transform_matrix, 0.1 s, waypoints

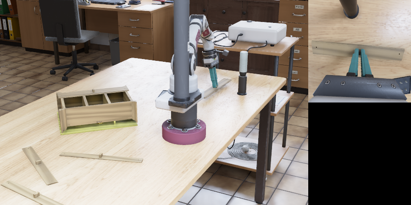R 88 -526 797, -20 1 -98, 5 100 0, 7. Camera -715 1460 1517, 47 -81 -35, -87 -49 -2
matrix: -0.978 0.049 -0.204 0.088 0.049 0.999 0.005 -0.526 0.204 -0.005 -0.979 0.797; gripper: 0.007

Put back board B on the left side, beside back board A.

matrix: -0.976 0.039 -0.214 0.109 0.039 0.999 0.008 -0.495 0.214 0.000 -0.977 0.820; gripper: 0.000
